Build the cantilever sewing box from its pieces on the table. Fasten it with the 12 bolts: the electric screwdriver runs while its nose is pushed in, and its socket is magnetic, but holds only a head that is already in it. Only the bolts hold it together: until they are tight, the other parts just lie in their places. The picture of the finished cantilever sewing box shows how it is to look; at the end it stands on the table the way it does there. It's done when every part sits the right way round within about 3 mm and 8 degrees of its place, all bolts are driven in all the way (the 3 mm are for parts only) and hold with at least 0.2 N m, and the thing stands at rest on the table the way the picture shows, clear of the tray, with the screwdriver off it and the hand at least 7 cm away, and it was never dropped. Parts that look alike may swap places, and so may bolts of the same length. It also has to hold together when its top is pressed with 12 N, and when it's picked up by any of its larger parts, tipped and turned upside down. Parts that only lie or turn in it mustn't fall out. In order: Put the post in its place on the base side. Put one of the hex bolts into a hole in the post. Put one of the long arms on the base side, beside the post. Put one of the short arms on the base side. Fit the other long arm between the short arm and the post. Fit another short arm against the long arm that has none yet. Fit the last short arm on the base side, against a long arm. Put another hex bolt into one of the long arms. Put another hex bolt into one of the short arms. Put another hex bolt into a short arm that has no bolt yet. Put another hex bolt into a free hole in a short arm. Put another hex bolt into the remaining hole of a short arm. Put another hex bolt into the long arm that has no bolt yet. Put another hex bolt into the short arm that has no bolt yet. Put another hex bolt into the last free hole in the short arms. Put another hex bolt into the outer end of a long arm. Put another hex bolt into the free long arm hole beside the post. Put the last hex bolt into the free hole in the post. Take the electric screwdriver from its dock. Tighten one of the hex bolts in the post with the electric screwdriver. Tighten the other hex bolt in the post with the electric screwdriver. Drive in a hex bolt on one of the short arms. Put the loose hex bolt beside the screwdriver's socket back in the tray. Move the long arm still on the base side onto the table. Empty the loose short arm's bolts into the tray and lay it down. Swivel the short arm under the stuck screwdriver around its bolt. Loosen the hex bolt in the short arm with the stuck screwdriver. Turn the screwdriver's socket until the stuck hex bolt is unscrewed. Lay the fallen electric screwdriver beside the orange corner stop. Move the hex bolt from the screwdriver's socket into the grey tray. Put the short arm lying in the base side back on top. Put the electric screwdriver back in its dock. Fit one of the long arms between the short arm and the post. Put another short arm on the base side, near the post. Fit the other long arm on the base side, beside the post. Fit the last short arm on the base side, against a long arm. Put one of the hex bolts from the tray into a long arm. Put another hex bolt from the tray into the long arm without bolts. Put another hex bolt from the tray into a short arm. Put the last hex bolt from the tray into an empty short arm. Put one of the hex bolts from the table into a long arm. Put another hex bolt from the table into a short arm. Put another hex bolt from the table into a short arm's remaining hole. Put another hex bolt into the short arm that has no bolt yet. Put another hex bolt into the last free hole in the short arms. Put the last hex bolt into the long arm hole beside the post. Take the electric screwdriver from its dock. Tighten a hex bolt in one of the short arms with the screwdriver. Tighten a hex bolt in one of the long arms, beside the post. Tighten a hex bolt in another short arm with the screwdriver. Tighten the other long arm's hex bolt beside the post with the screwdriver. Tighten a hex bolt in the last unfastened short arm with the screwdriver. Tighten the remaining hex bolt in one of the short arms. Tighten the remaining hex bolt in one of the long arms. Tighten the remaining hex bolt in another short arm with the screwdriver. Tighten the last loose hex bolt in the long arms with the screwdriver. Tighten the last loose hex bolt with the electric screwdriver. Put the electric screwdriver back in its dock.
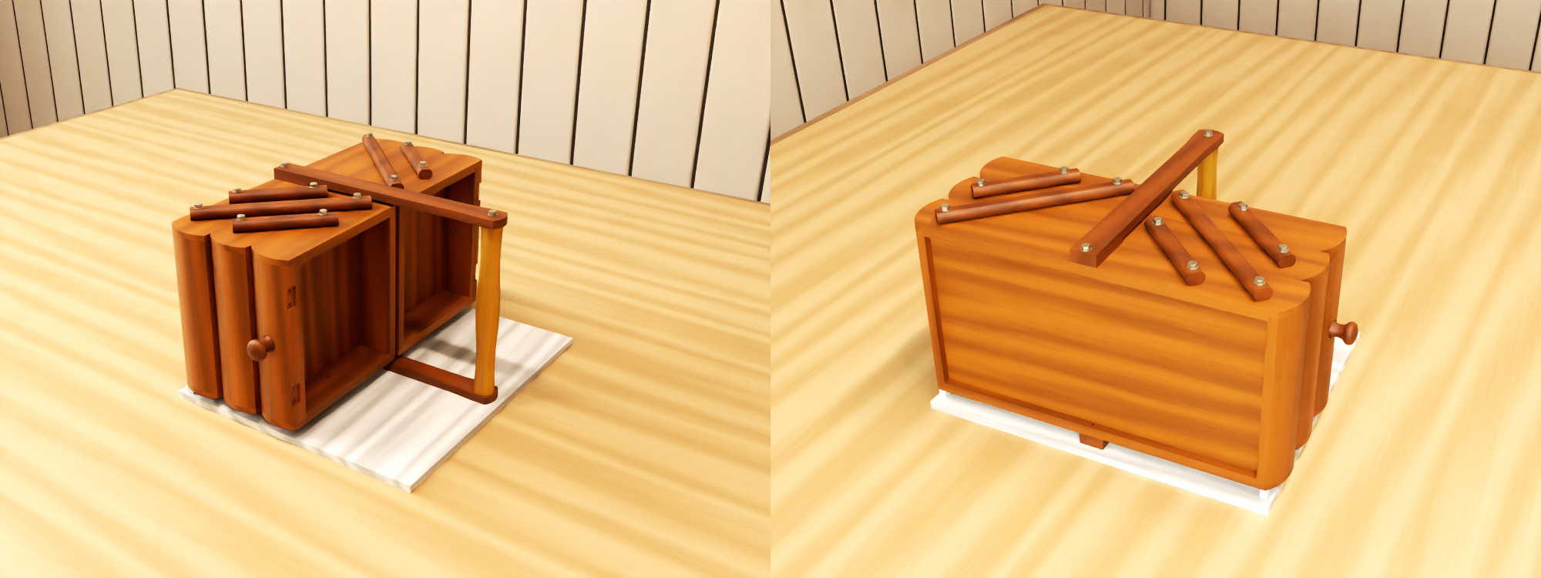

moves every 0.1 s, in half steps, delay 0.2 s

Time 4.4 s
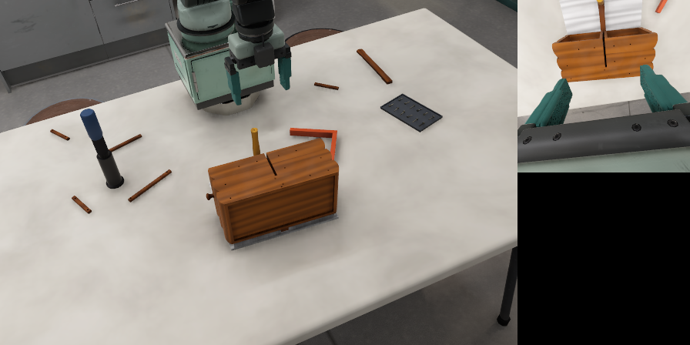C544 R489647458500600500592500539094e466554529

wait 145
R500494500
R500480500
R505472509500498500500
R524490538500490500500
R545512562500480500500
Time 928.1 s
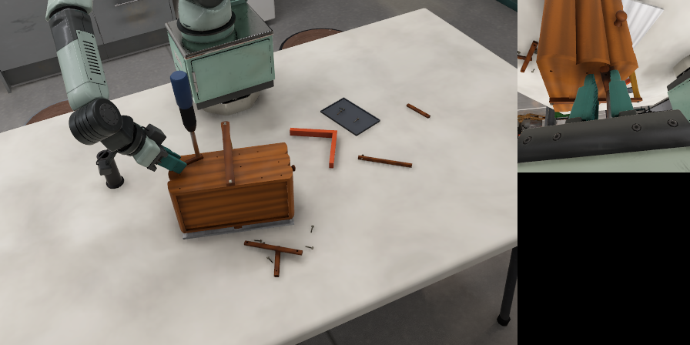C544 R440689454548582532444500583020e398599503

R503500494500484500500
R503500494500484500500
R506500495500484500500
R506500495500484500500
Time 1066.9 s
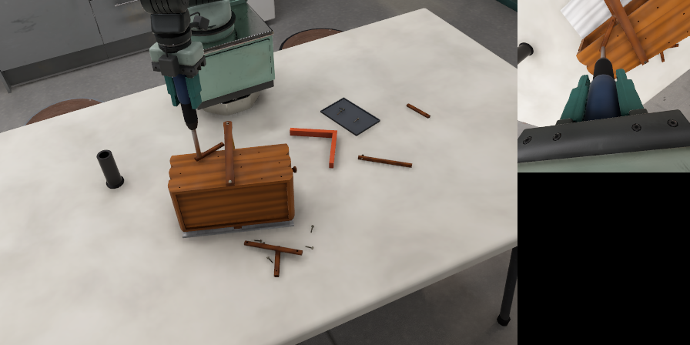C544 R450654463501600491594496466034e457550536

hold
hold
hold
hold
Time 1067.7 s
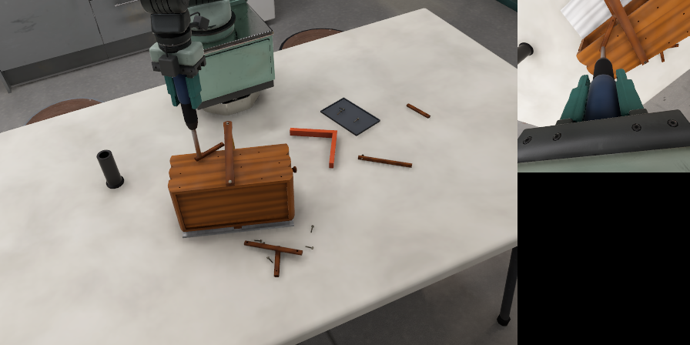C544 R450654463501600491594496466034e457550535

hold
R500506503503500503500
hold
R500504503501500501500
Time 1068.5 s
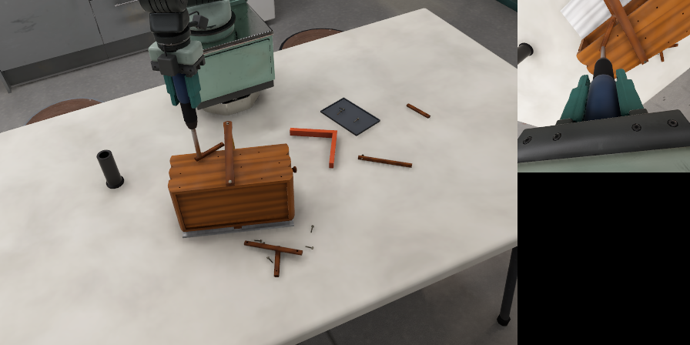C544 R450653463501600491594496466034e457550536

R501502501
hold
hold
hold
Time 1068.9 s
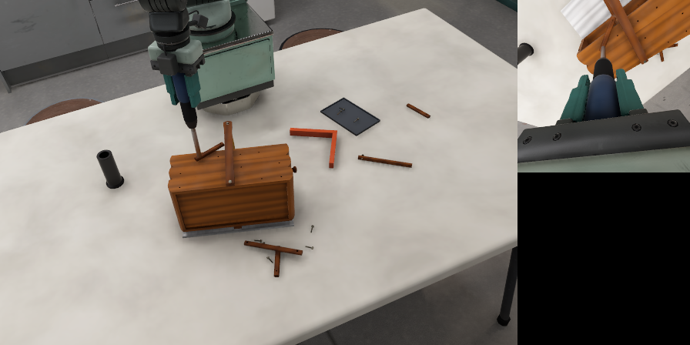C544 R450653463501600491594496466034e457550536

hold
hold
hold
hold
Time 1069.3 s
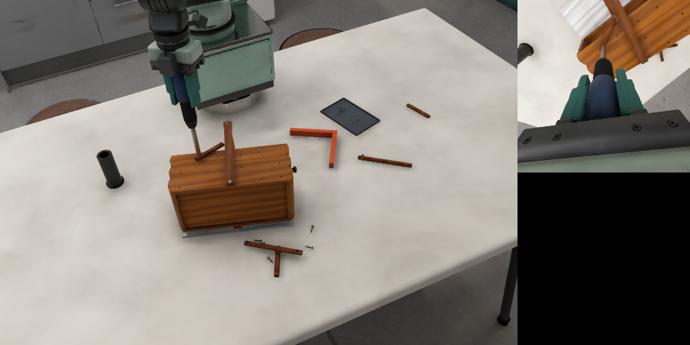C544 R450653463501600491594496466034e457550536

hold
hold
hold
hold
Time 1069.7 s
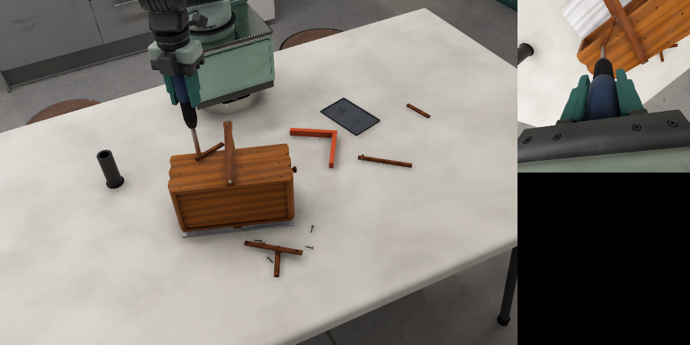C544 R450653463501600491594496466034e457550536

hold
hold
hold
hold
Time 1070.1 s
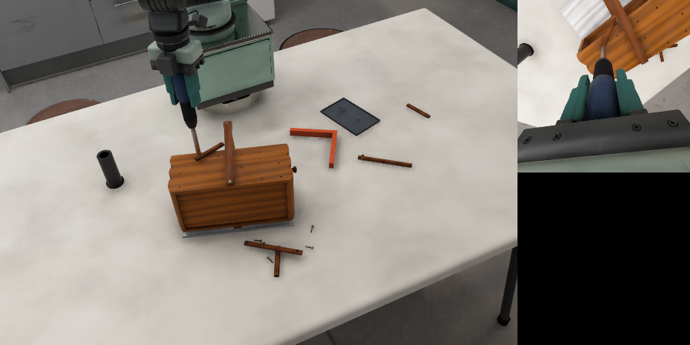C544 R450653463501600491594496466034e457550536

hold
hold
hold
hold
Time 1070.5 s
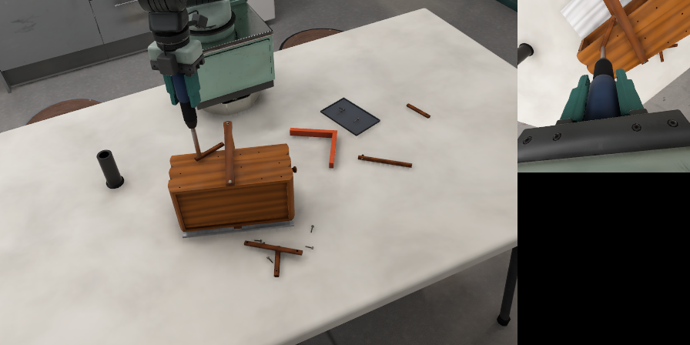C544 R450653463501600491594496466034e457550536

hold
hold
hold
hold
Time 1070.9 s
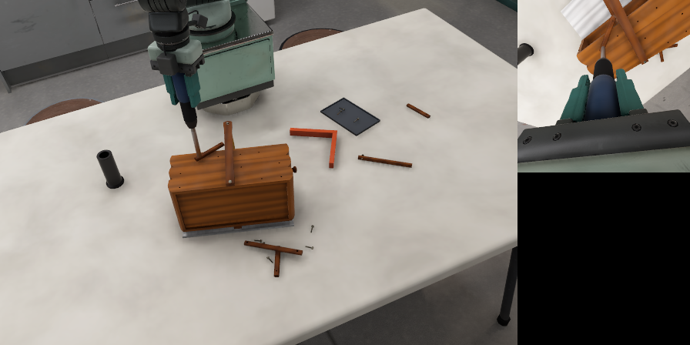C544 R450653463502600491594495466034e457550536

hold
hold
hold
hold
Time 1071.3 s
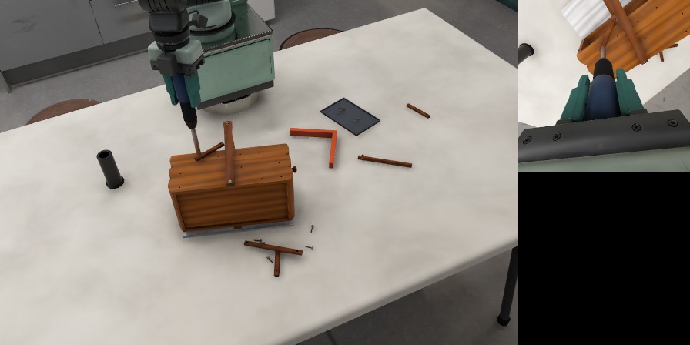C544 R450653463502600491594495466034e457550536

hold
hold
hold
hold
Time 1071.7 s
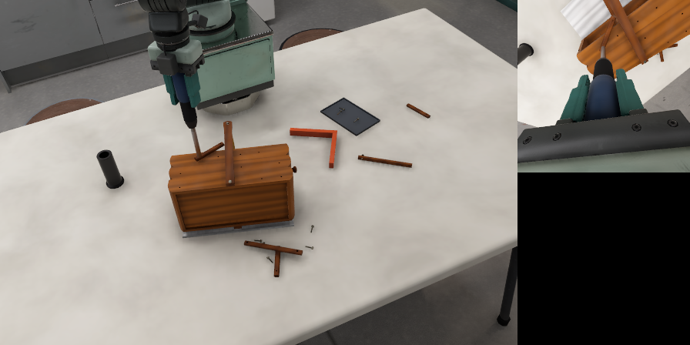C544 R450653463502600491594496466034e457550536

hold
hold
hold
hold
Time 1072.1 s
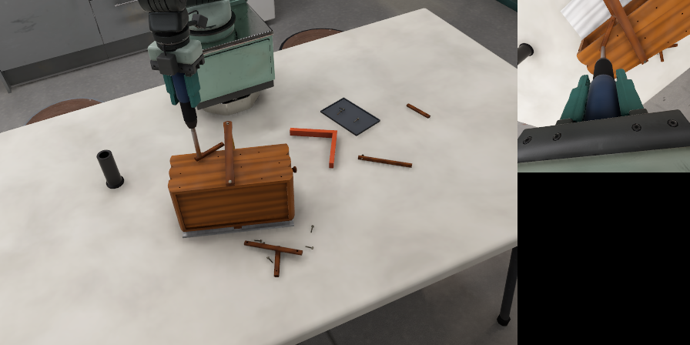C544 R450653463502600491594495466034e457550536

R500502500
R500502500501500499500
R500502500500500497500
R500502500502500496500
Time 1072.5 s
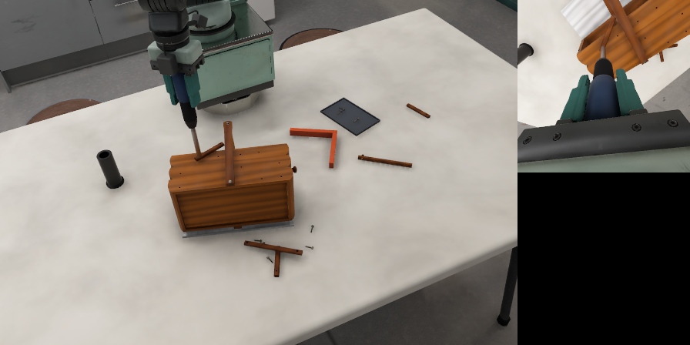C544 R450653463502600491594495466034e457550536

hold
R501500501500500494500
hold
R503502500
